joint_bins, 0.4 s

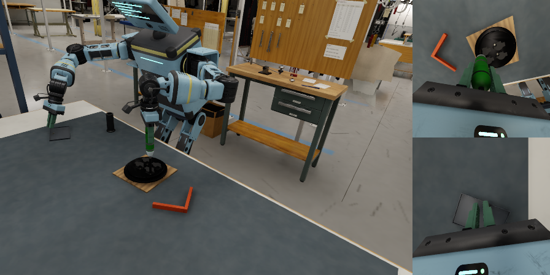R joints 105 48 -103 91 66 -55 49, 599 -286 816, 37 3 -93, 9 -100 0, 10. L joints 113 60 -84 96 90 -95 5, 516 372 974, -1 0 -100, -51 -86 1, 33. Torso joints 426. Base. Camera 1126 1044 1466, -74 -49 -47, -59 80 10

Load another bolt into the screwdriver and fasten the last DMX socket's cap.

128 128 128 128 128 128 128 23 128 126 128 128 128 128 129 0 128 128 128 128
